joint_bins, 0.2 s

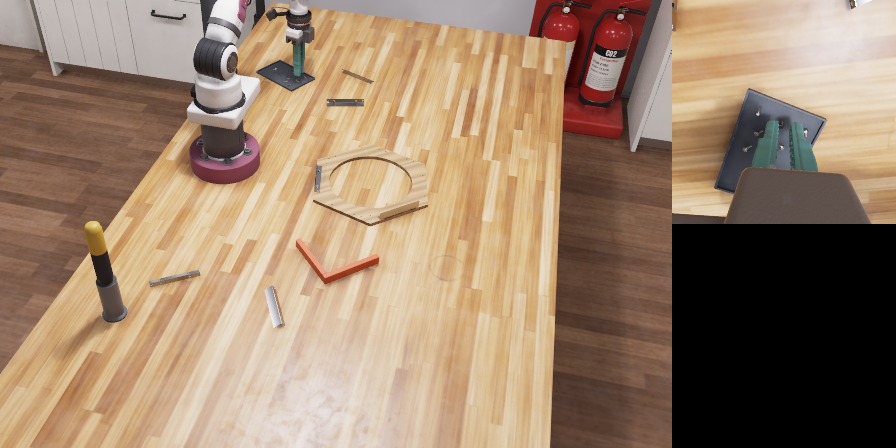R joints -80 42 100 -10 44 80, 68 413 45, -1 0 -100, -21 -98 0, 11. Camera 603 -1361 1107, -17 73 -66, 97 25 2

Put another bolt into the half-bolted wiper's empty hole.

127 128 127 128 128 129 34
